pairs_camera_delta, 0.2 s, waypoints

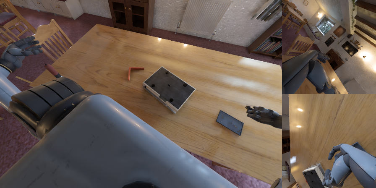R 606 74 535, -82 -51 27, 20 19 96, 18, tips 17 23 107, 26 70 109, 6 44 75, -13 40 66. L -523 -242 479, 76 -51 40, 65 65 -39, 96, tips 16 13 121, 29 -106 123, 6 -107 125, -18 -107 121. Base. Head 35 62. Camera 650, 0 -47 -88

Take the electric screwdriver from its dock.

R: position x=+0 y=+0 z=+0 rotation rx=+0.0 ry=+0.5 rz=+0.8 grip=-1 thumb thumb_x=+0 thumb_y=+0 thumb_z=+0 index index_x=+0 index_y=+0 index_z=+0 middle middle_x=+0 middle_y=+0 middle_z=-1 ring ring_x=+0 ring_y=+0 ring_z=+0 | L: position x=-60 y=+35 z=-19 rotation rx=+2.0 ry=-2.3 rz=-3.3 thumb thumb_x=+0 thumb_y=+0 thumb_z=+0 index index_x=+0 index_y=-1 index_z=-1 middle middle_x=+0 middle_y=+0 middle_z=+0 ring ring_x=+0 ring_y=+0 ring_z=+0 | base forward=+0 left=+0 turn_left=+0.0 | head pan=-0.1 tilt=+0.0
